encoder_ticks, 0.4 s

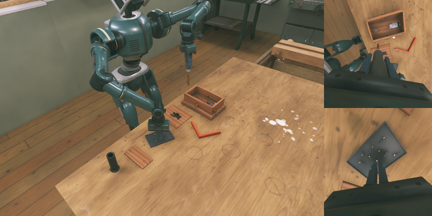R joints 86 38 -124 84 -89 54 -82, 482 -242 28, -1 0 -100, 78 63 -1, 6. L joints 116 30 -103 108 -70 86 -45, 406 92 332, 2 5 -100, 87 -49 -1, 35. Torso joints 430. Base. Camera 1064 -765 905, -55 53 -65, 72 70 -5
3024,2475,639,3002,1033,2662,1114,6,3369,2385,878,3272,1249,3030,1539,35,430,0,0,2048

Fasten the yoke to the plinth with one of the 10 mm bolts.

3002,2464,638,2981,1027,2647,1111,8,3369,2384,879,3271,1251,3031,1538,0,430,0,0,2048
